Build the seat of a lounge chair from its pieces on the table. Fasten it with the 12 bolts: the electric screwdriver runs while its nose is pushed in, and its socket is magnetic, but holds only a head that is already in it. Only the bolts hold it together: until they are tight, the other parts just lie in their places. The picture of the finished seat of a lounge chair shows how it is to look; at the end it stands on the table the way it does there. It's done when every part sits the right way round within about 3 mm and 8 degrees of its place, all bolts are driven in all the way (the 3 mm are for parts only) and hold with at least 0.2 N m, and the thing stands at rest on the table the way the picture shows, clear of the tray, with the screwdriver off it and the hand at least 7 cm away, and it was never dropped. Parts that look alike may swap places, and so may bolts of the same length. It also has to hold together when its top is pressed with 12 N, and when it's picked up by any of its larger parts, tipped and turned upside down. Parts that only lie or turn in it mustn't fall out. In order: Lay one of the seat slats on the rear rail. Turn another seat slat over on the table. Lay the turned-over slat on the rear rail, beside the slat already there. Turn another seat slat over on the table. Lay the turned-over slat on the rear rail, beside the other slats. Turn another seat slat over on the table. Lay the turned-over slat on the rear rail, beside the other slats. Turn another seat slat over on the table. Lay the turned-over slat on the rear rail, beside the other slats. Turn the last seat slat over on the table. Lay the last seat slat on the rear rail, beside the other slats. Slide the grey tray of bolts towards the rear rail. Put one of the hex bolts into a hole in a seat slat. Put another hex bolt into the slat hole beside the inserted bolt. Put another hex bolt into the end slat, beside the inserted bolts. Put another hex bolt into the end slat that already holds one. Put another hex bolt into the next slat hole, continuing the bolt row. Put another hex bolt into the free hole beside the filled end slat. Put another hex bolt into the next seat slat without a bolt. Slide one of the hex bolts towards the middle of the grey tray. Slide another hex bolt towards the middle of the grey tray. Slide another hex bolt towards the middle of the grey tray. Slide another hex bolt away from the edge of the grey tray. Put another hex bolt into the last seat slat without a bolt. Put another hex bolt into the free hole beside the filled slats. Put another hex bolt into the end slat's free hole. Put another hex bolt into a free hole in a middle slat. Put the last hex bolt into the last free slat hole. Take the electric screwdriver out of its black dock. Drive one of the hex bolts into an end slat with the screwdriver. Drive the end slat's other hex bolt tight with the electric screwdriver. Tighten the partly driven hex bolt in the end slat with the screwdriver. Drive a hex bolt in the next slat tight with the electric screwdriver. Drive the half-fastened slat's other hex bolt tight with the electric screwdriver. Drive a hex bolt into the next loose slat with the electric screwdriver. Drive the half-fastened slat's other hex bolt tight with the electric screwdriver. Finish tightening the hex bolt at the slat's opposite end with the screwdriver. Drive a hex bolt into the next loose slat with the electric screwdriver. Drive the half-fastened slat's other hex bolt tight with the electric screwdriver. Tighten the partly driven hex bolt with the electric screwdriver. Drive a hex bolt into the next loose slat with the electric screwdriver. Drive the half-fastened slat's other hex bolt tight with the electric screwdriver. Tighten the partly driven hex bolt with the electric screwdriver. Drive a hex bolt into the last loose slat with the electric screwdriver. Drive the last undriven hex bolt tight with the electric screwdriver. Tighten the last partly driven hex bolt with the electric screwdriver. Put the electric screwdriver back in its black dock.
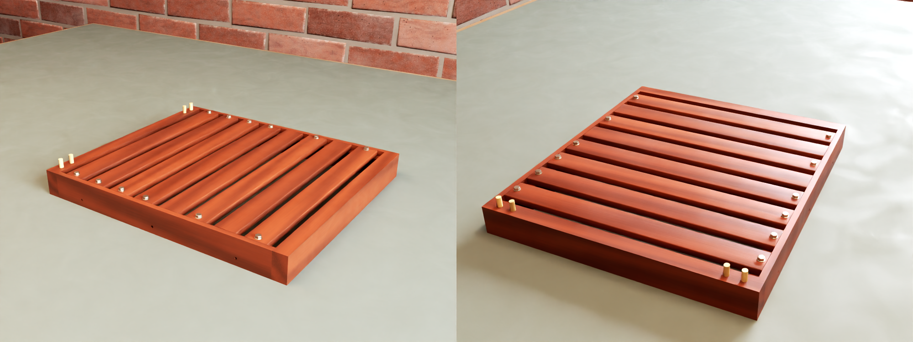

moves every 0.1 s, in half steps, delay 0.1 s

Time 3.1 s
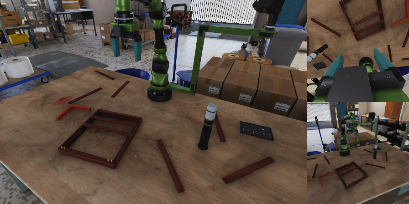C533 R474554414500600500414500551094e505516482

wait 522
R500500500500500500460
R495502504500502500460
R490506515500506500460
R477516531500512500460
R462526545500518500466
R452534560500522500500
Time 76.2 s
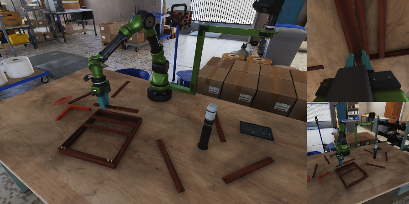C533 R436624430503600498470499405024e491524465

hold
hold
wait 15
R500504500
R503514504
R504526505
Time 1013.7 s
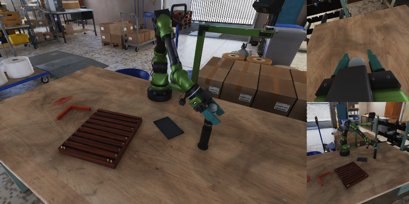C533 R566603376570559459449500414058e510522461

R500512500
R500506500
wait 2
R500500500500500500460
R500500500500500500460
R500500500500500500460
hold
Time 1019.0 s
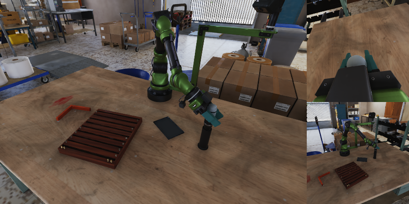C533 R566605376570559459449500414041e509523459

R502460501
R502438501
R499424502
R496422500
R495422497
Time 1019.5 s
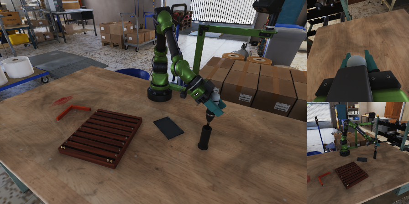C533 R566590377570559459449500414041e510520466

R497422496
R490430490500504500500
R473444479500508500500
R450460466500514500500
R428478457500518500500
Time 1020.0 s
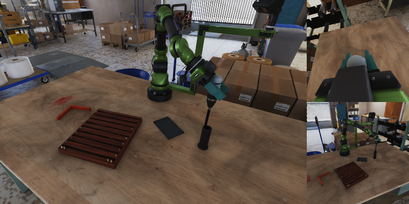C533 R561572373568559456445501416041e511518473

R415492452500522500500
R412500453500522500500
R406506455499522502500
R404510460499524502500e492506482
R402514466500524500500
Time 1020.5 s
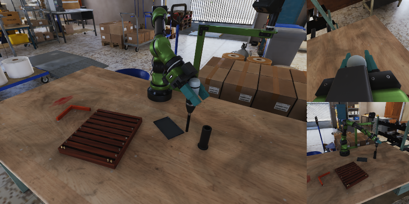C533 R536572360557559443429500430041e508519469

R406516472500522500500
R403516473500522500500
R405518474500520500500
R403522478500520500500
R403526482500522500500
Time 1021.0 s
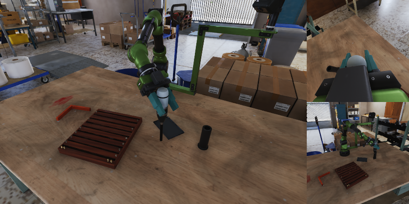C533 R510577352544559432416500446041e503521464

R404528489499522502500
R402530497500520500500
R404532501500520500500
R408532498500520500500
R411536500502518501500
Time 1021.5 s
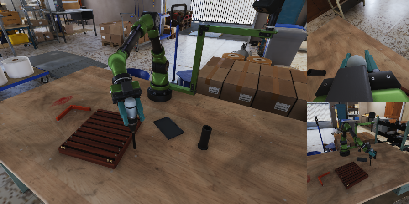C533 R483585350530558424407500463041e496524460

R416538505502516501500
R434532508500514500500
R456520506500510500500
R478510504
R493502501500502500500
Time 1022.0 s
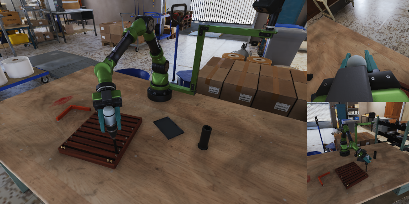C533 R465594351520559422403500475041e490528457

R500500500
hold
hold
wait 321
R501498503
R501500507
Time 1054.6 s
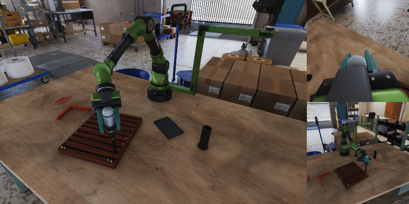C533 R465594351520558421403501476041e489528457

R501502512
R501508514
R503510515
R502512510e505498498
R498510504
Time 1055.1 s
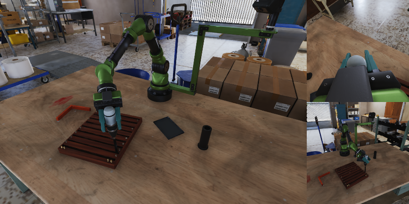C533 R465596354520558421403501476041e489527459

R500508500
R498504499
R499500497
R497498496
R499498497
